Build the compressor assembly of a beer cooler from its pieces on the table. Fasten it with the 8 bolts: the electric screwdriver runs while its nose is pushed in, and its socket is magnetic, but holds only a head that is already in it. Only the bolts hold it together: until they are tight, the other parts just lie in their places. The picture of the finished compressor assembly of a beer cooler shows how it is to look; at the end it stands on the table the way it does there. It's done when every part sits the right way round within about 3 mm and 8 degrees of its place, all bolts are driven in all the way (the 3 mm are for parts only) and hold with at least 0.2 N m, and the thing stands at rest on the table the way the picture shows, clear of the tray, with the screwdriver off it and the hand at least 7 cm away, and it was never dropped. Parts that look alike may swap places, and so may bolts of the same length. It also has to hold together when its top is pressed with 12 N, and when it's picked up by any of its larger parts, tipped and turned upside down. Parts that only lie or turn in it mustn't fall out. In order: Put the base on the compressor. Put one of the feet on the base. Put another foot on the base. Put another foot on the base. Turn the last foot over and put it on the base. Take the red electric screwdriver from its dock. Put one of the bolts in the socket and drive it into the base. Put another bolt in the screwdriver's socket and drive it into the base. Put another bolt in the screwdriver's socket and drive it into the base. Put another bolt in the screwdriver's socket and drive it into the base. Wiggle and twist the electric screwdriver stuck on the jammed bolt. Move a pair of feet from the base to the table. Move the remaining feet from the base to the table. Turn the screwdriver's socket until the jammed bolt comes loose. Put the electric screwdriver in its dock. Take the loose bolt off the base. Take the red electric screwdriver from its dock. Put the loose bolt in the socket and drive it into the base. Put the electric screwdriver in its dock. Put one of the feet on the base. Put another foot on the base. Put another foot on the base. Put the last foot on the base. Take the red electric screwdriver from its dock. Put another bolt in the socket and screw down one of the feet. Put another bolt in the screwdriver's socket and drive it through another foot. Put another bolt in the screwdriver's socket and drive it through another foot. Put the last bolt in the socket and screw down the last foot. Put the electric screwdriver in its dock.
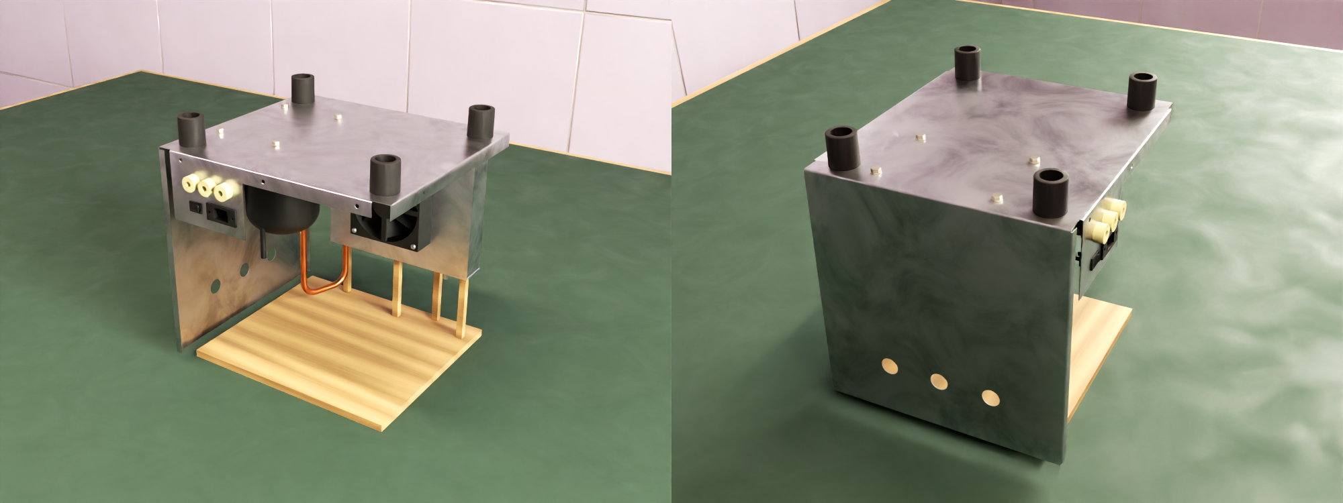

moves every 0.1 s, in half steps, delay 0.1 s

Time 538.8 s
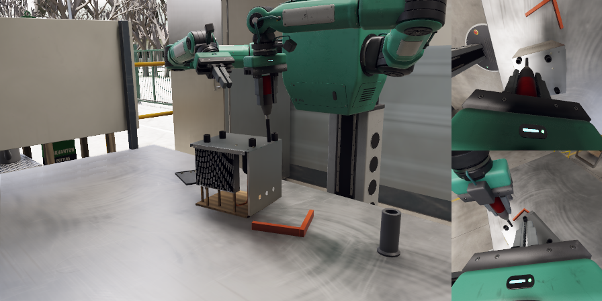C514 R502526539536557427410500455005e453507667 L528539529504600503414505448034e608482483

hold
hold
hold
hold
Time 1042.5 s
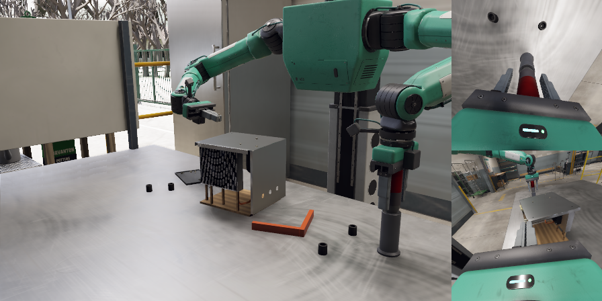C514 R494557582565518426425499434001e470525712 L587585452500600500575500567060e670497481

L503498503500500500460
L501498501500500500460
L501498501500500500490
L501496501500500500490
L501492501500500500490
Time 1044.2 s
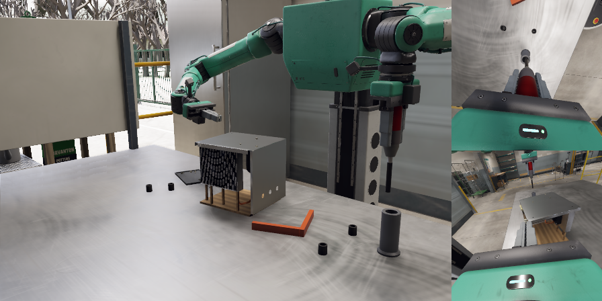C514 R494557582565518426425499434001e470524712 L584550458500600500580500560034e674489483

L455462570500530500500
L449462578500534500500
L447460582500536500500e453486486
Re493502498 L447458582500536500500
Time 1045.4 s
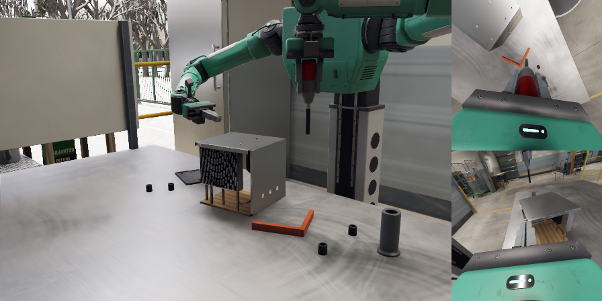C514 R494557582565518426425499434001e469524712 L549528509500600500599500485034e635477476

L450466585501536501500
L449472584501536501500
L446476583500536500500e404478519
L443482586500536500500
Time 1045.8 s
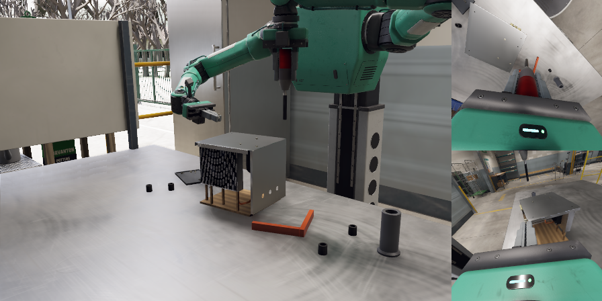C514 R494557582565518426425499434001e469524712 L537522527500600500591499459034e616473479

L444488588501536501500
L446494586501534501500
L447494582500534500500
L453496574500530500500
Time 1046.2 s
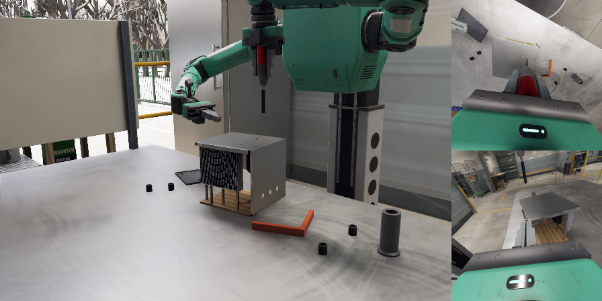C514 R494557582565518426425499434001e469524712 L524520546501600500577499436034e595471486

L461496562501524501500
L474496542501518501500
L486496526501512501500
L495498512501506501500
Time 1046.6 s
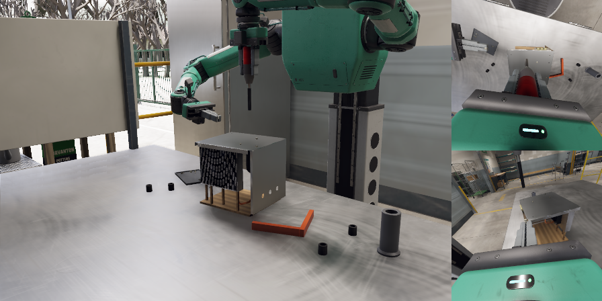C514 R494557582565518426425499434001e469524712 L517520556501600500567500426034e585471492

hold
hold
L503496500
hold
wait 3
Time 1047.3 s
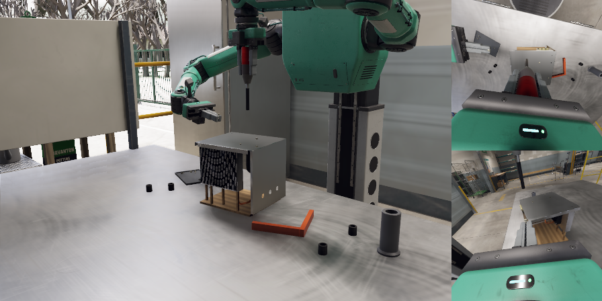C514 R494557582565518426425499434001e469524712 L517520556500600501567500425034e584471492

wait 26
L501498504500504500500
L495498510500510500500
L488498519499516501500
L480496529499522501500e471496521
L474496537500530500500
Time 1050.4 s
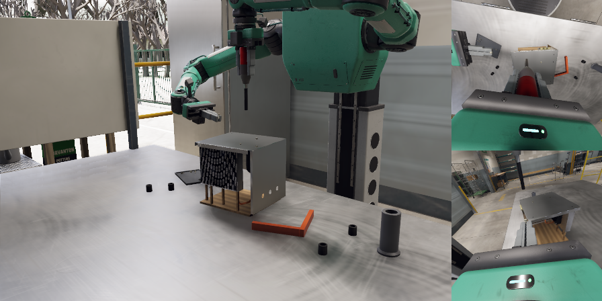C514 R494557582565518426425499434001e469524712 L514521559500600500560500420034e580471495

L471496542500534500500
L468498545500536500500
L466498543501538501500
L466498543501538501500
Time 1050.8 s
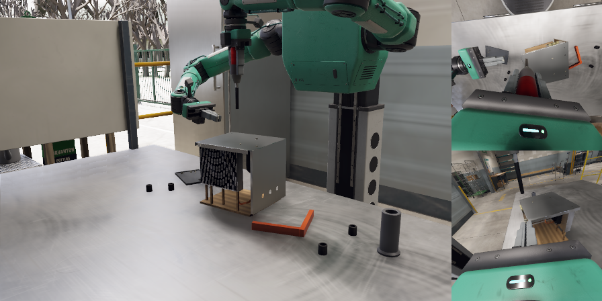C514 R494557582565518426425499434001e469524712 L507521568501600500537500407034e570471502

L466498546501538501500
L468498545499536501500
L471500542499534501500
L477502534500528500500
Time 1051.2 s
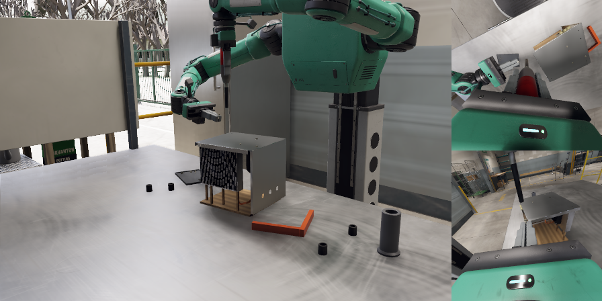C514 R494557582565518426425499434001e469524712 L499521578500600500510500400034e561472511

L483502526501520501500
L491502514501512501500
L500502506
L503500500500502500500
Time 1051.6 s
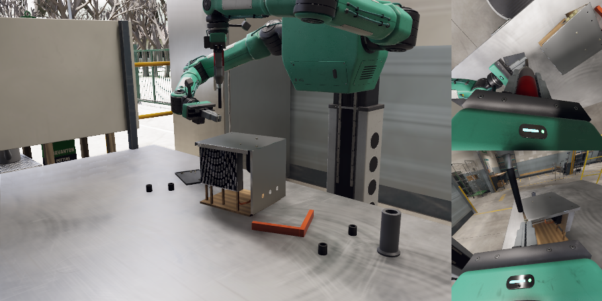C514 R494557582565518426425499434001e469524712 L495522583500600500496500400034e558473515

hold
hold
hold
hold
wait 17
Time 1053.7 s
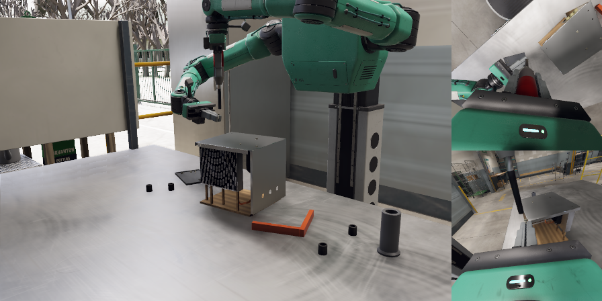C514 R494557582565518426425499434001e469524712 L495523583500600500496500400034e558473515

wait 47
L503500500
L499510499
L497516497
L499514499
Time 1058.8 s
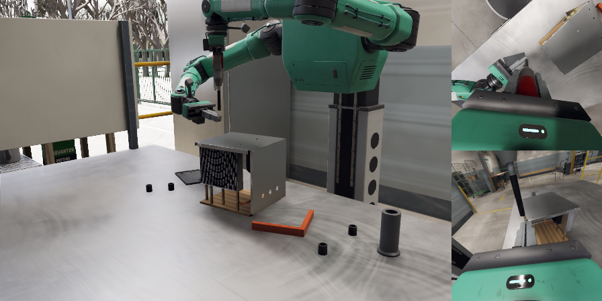C514 R494557582565518426425499434001e469524712 L494525583501600500496500400034e558475515

L501510499499496501500
R503496500 L501506499499480501500
L503500497501468501500
L506498497501462501500
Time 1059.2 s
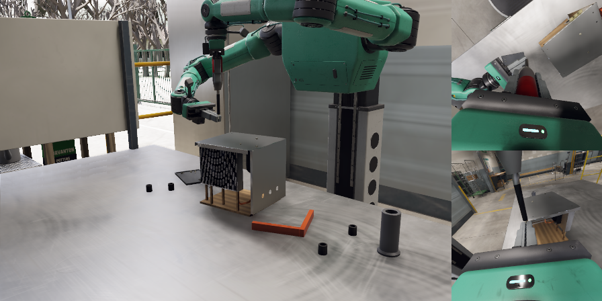C514 R494557582565518426425499434001e469524712 L494527582500600501512501401034e558475515

L507500499500462500500
L507500502499462499500
L504498504499462499500
L503498506500462500500
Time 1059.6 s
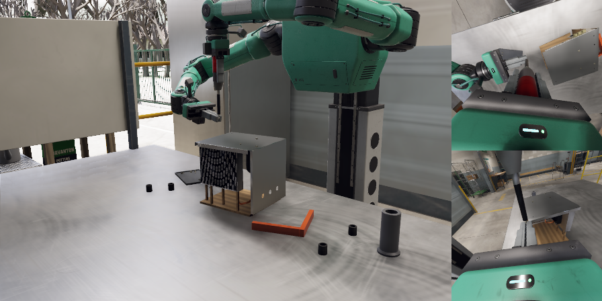C514 R494557582565518427425499433001e469524712 L494527582500600500537500407034e558474515

L500500503501462499500
L500500500501462499500
L500500497501462501500
L503500497501462501500
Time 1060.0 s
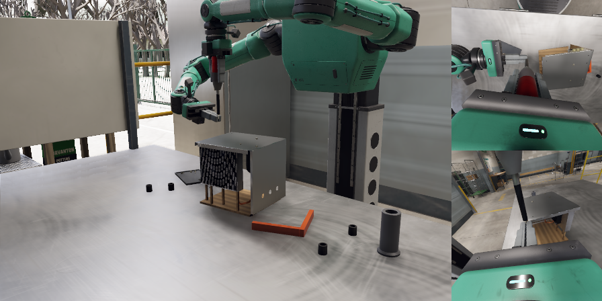C514 R494557582565518426425499434001e469524712 L494527583501600500562500422034e558473515

L506498497501462501500
L507496499499462501500
L506498500500462500500
L504498502500462500500
